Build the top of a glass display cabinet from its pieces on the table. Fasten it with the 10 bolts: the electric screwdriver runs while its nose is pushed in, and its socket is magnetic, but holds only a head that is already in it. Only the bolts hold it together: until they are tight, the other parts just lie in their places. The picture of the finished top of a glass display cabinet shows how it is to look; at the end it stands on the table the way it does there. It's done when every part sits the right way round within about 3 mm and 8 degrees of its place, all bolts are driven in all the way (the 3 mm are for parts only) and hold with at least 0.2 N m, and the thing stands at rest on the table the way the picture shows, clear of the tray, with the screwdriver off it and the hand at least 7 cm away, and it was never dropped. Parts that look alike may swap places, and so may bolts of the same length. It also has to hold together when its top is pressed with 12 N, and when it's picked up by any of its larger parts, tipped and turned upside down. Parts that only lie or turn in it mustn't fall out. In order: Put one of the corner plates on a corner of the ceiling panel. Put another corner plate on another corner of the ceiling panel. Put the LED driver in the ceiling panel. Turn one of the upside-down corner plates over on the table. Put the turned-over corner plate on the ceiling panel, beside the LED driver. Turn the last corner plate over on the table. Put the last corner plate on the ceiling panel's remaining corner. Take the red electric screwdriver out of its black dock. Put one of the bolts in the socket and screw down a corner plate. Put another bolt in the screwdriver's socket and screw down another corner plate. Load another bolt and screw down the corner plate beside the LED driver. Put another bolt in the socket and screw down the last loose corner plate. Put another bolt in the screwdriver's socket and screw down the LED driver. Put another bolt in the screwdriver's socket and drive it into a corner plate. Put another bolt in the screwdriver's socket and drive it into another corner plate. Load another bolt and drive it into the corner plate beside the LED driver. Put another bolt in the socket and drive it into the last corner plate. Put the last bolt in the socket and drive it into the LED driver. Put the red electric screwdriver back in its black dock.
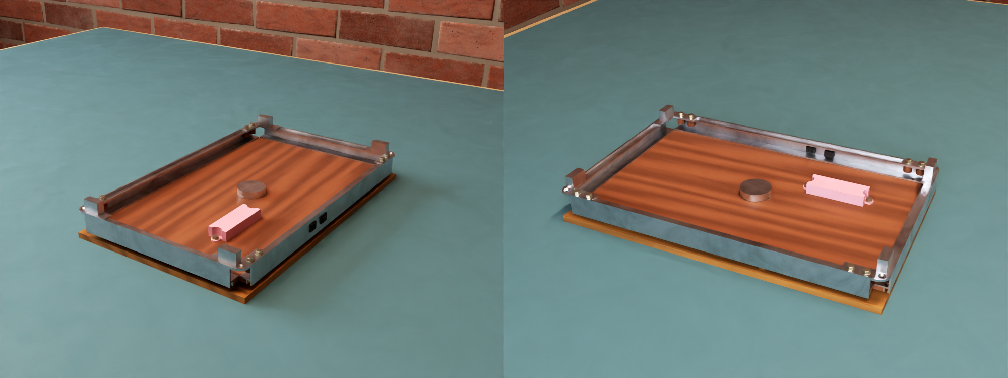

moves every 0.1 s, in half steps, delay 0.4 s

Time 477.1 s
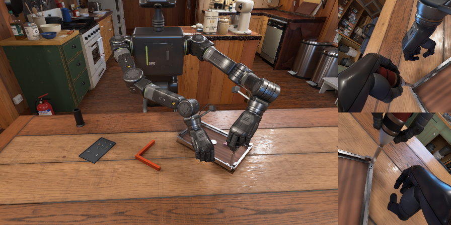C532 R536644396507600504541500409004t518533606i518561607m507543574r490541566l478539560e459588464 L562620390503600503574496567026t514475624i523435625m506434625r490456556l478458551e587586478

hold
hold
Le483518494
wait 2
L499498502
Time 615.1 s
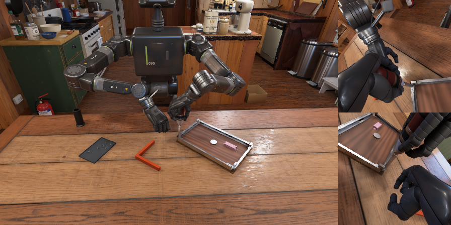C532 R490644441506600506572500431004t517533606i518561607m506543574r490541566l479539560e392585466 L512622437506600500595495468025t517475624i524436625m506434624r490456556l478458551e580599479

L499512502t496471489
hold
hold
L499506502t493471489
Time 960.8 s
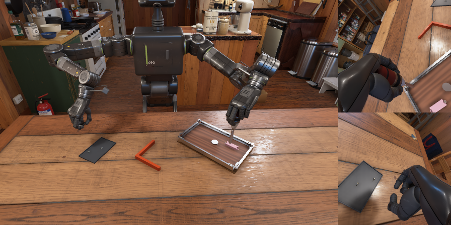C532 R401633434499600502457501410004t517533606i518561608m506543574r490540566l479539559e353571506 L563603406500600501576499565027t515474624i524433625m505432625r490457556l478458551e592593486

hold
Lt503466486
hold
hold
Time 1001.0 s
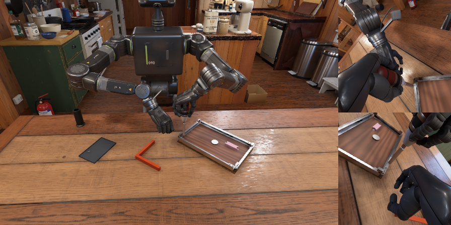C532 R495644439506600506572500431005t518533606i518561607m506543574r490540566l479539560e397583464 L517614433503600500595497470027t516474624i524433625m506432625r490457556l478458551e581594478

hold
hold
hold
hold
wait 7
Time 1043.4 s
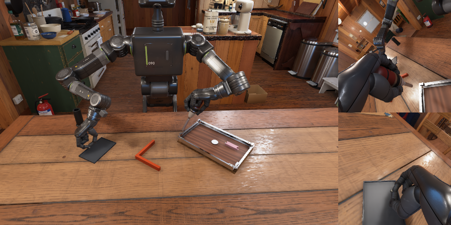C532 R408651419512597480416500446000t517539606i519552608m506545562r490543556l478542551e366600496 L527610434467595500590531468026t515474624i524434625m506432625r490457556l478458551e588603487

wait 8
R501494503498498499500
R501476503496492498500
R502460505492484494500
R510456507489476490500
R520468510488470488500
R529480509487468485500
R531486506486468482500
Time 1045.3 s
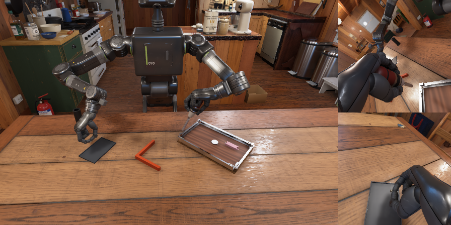C532 R412644420525594476428501430000t517540606i519552608m506545562r490543556l478542551e359594503 L527610434467595500590531468026t515474624i524434625m506432625r490457556l478458551e588603487

R530486508488466483500
R532484507491468482500 L499494502
R532484507494468480500 L490482502500496500500
R530484508494468480500 L473468505501488503500
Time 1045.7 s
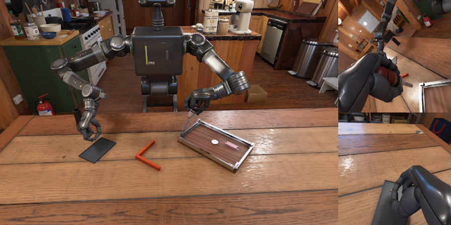C532 R419641421543587476449501414000t517540606i519552608m506545562r490543556l478542551e355589510 L527610434467595500590531468026t515474624i524434625m506432625r490457556l478458551e588603488

R530484508494466480500 L447464508502478505500t502468487
R532486507496466480500 L429468510505470507500
R533486505497466479500 L417472511505466507500
R531486504497468479500 L416470509505466509500
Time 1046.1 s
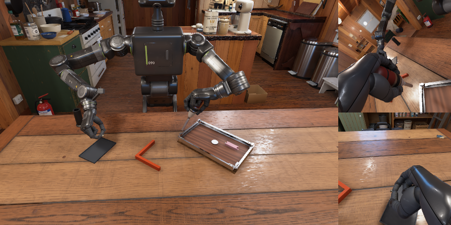C532 R425638422556581482467502406000t517540606i519552608m506545562r490543556l478542551e353587512 L526609434467595501590531469026t515474624i524434625m506432625r490457556l478458551e588603487

R530486503498468481500 L414470508504466511500
R531486506498470481500 L417468507504466511500m500513495
R533484505501468480500 L416468509503466508500
R535486506503468479500 L414466508503464508500
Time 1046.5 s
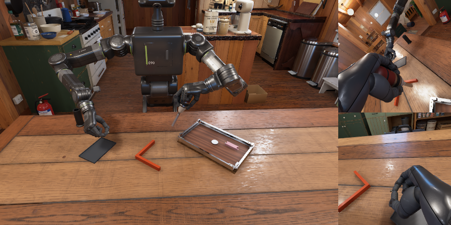C532 R432635424571570496493502400000t517540606i519552608m506545562r490543556l478542551e353584510 L511603435464593496593535490026t515474624i524434625m506432625r490457556l478458551e585605487

R538484505505466480500 L412466509502464510500
R538484505505466480500 L413468511501464512500
R536484504505466480500 L417468511499464511500
R533488505505468480500 L425470508499466511500
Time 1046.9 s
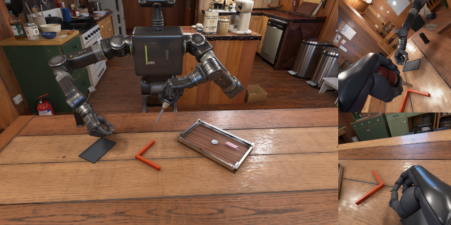C532 R437633425578562509511501401000t517540606i519552608m506545562r490543556l478542551e355587508 L496598436461591491591540509026t515474624i524434625m506432625r490457556l478458551e582607485

R529488505505472485500 L437480506500472509500
R525488503504476487500 L451496501499480506500
R523488502503480488500 L464512496
R519492502503486490500 L479520492
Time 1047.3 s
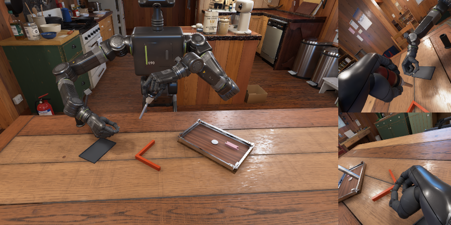C532 R445630426581549533536502407000t517540606i519552608m506545562r490543556l478542551e362598500 L476591437458589481582546534026t515474624i524434625m506432625r490457556l478458551e571607479

R512494503502492496500 L491516496
R505496503
L501498503
R501498503500500500500
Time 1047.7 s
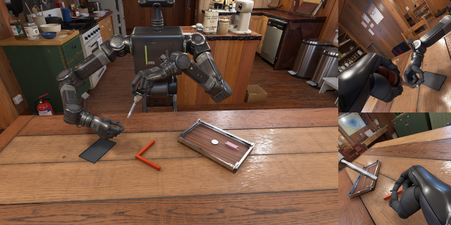C532 R449628427579541545550500413000t517540606i519552608m506545562r490543556l478542551e367601496 L467591436457587476576549543026t515474624i524434625m506432625r490457556l478458551e565609478

hold
hold
hold
hold
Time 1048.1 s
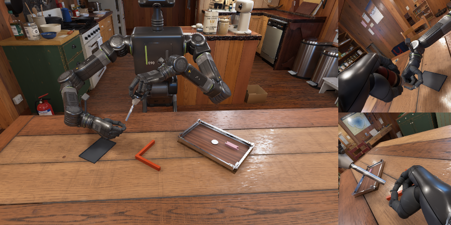C532 R451628427578539549553500415000t517540606i519552608m506545562r490543556l478542551e369602494 L466594436457587476576549543026t515474624i524434625m506432625r490457556l478458551e564610478

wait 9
Rt503515490
hold
hold
hold
hold
L500502504
L496510505
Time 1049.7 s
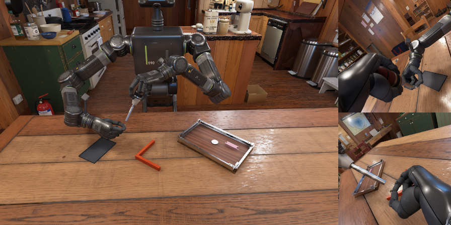C532 R450628427578539549553500415000t518540606i519551608m506545562r490543556l478542551e369602494 L466594435457587476576549543026t515474624i524434625m506432625r490457556l478458551e564610478

L492518507t503468488
L492518507
L495514506
hold
R504496502
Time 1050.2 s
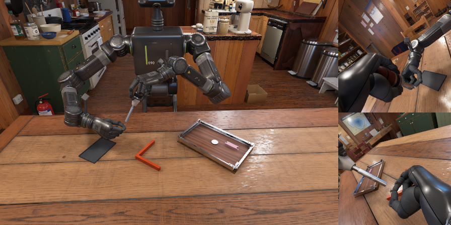C532 R450628427578539549553500415000t518540606i519551608m506545562r490543556l478542551e369602494 L465596436457587476576549543026t515474624i524434625m506432625r490457556l478458551e564611479

hold
hold
hold
hold
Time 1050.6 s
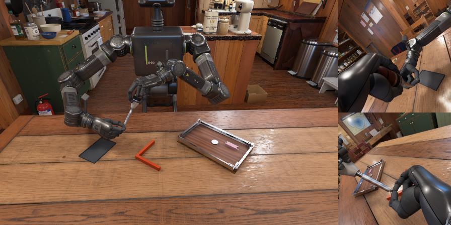C532 R450628427578539549553500415000t518540606i519551608m506545562r490543556l478542551e369602494 L464598436457587476576549543026t516474624i524434625m506432625r490457556l478458551e563613480

hold
hold
hold
L503496504t502468488
hold
hold
hold
Ri504484488
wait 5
Li498511497
L502498501
L500500500
L500502500
L500500500
L499500502
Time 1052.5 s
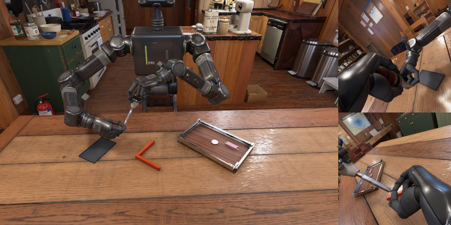C532 R451627427578539549553500415000t518539606i519551608m506545562r490543556l478542551e369602494 L464598436457587476576549543026t516474624i524434625m506432625r490457556l478458551e563613480

hold
L499498502
L500498500
L501498498t501468488
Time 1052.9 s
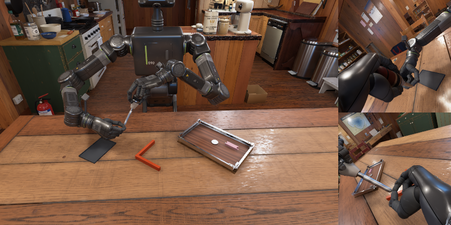C532 R450628427578539549553500415000t518539606i519551608m506545562r490543556l478542551e369602494 L463599436457587476576549543026t516474624i524434625m506432625r490457556l478458551e563613480

L505498498
L506500501
R503496504
L505500504
L502500505
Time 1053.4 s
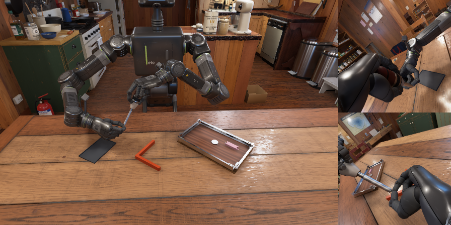C532 R450628427578539549553500415000t518539606i519551608m506545562r490543556l478542551e369602494 L463599436457587476576549543026t516474624i524434625m506432625r490457556l478458551e563613480

L500498504
L498498504
hold
L500498500498502499500
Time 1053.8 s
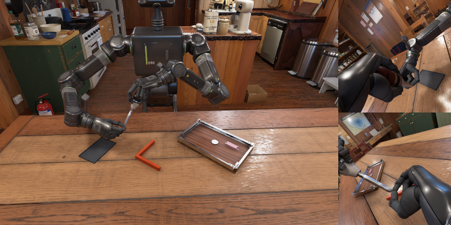C532 R451628427578539549553500415000t518539606i519551608m506545562r490543556l478542551e369602494 L464599436457587476576549543026t516474624i524434625m506432625r490457556l478458551e564613480

L502496501492514494500
L502498501485528489500
L504498502482534487500
L504498502481536489500
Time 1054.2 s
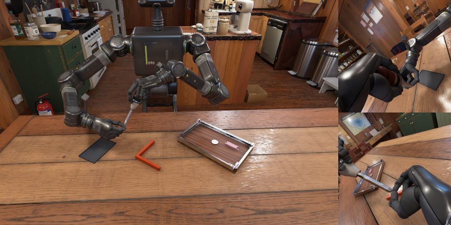C532 R450628427578539549553500415000t518539606i519551608m506545562r490543556l478542551e369602494 L463599436457587476576549542026t516474624i524434625m506432625r490457556l478458551e563613480

L502498501481536489500
L502498501481536489500
L501498503482536487500
L503498504482536487500
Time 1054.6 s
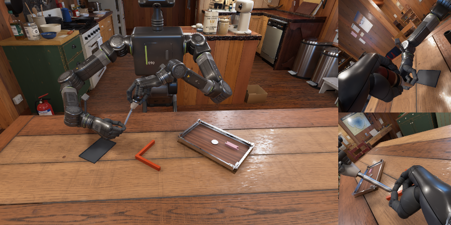C532 R450628427578539549553500415000t518539606i519551608m506545562r490543556l478542551e369602494 L463599436459588475585547524026t516474624i524434625m506432625r490457556l478458551e565610478

L501498503479536488500
L502498501479536488500
L502496501481536489500
L502496501482536487500
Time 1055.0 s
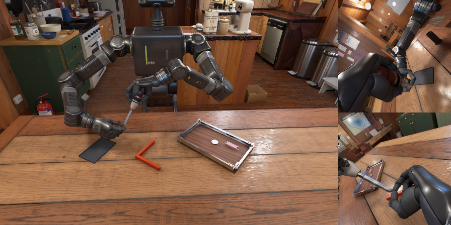C532 R450628427578539549553500415000t518539606i519551608m506545562r490543556l478542551e369602494 L464599436460588474591541496026t516474624i524434625m506432625r490457556l478458551e566605475

L501498503482536487500
L503498504480536486500
L503498504479536488500
L502498501481536489500
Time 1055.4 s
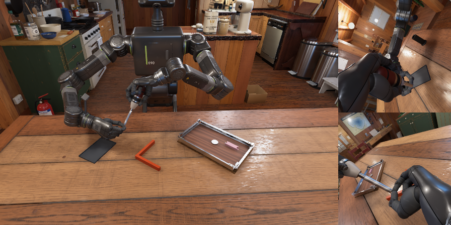C532 R451628427578539549553500415000t518539606i519551608m506545562r490543556l478542551e369602494 L464600436460588472589529465026t516474624i524434625m506432625r490457556l478458551e563600472

Rt502515490 L502498501481536489500
L502498501484532488500
L501498503488520492500
hold
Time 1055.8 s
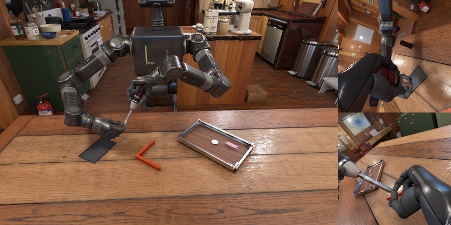C532 R450628427578539549553500415000t518539606i519551608m506545562r490543556l478542551e369602494 L464600436461587471581517444026t516474624i524434625m506431625r490457556l478458551e560596469

hold
hold
Le486516502
hold
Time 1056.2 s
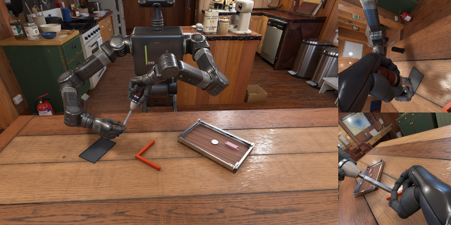C532 R450628427578539549553500415000t518539606i519551608m506545562r490543556l478542551e369602494 L464600436461587469570507429026t516474624i524434625m506431625r490457556l478458551e556592467

hold
hold
hold
hold
hold
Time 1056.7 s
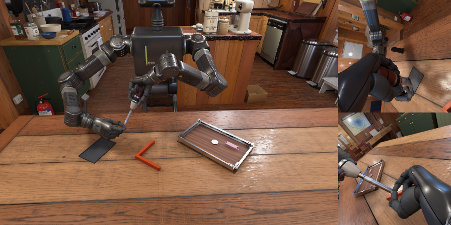C532 R450628427578539549553500415000t518539606i519551608m506545562r490543556l478542551e369603494 L464600436461587470570507429026t516474624i524434625m506431625r490457556l478458551e554594467

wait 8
Rt502514491i504485489
R501498503t501510494i502489492
R499500502t501507496i502492494
R500502500t500505498i501494496
Rt500503498i501495496
Rt500502499i501496497
R500500500t500501499i501497498m500499501r499500501l500499501 L503494504
